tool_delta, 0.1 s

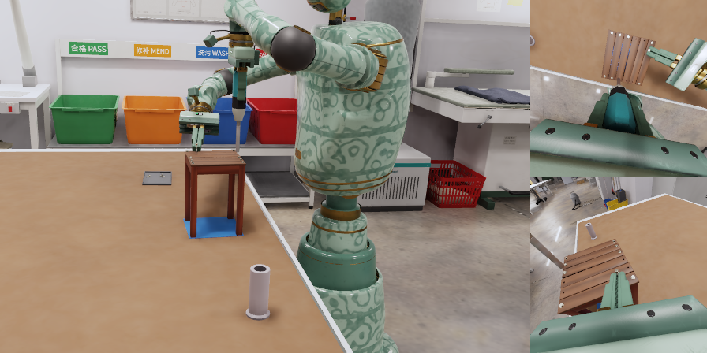R -168 374 1528, 3 49 -87, -100 -1 -4, 2. L -55 218 1477, 1 100 -1, -23 1 97, 34. Base. Camera 588, 1 28 96, 100 -5 0

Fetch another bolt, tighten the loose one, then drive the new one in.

R496500502500499501499 L528500489500500500466 B500500500
